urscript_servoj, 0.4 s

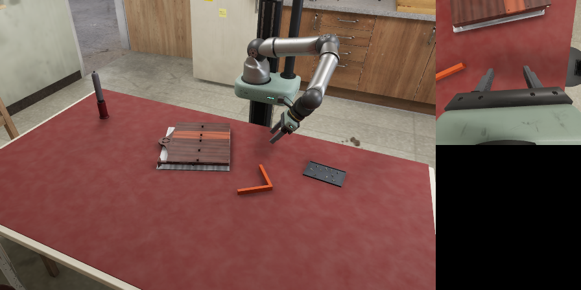R joints -79 71 -71 89 33 64 85, 529 236 831, 15 -56 -81, -96 -26 0, 65. Torso joints 452. Base. Camera 1688 488 1616, -75 -32 -58, -40 92 0
servoj([-1.3709, 1.2464, -1.2335, 1.5492, 0.5679, 1.1207, 1.4886])
rq_move(105)
set_torso([0.452])
set_base([0.000, 0.000, 0.0000])

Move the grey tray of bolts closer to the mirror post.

servoj([-1.3693, 1.2455, -1.2328, 1.5500, 0.5684, 1.1195, 1.4867])
set_base([0.001, 0.043, 0.0020])
